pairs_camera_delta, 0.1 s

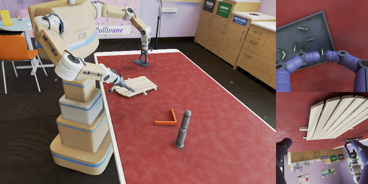R -77 -44 1228, 37 20 90, -72 -56 42, 110, tips 0 -64 146, 0 63 147. L 52 -272 1739, -6 83 56, 51 50 -70, 6, tips 0 12 130, 0 -11 131. Base. Camera 758, 6 -83 -56

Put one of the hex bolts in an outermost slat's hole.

R: position x=+0 y=+0 z=+0 thumb thumb_x=+0 thumb_y=+0 thumb_z=+0 index index_x=+0 index_y=+0 index_z=+0 | L: position x=+0 y=+9 z=+7 rotation rx=+0.6 ry=-0.6 rz=-0.7 grip=+1 thumb thumb_x=+0 thumb_y=+0 thumb_z=+0 index index_x=+0 index_y=+0 index_z=+0 | base forward=+0 left=+0 turn_left=+0.0
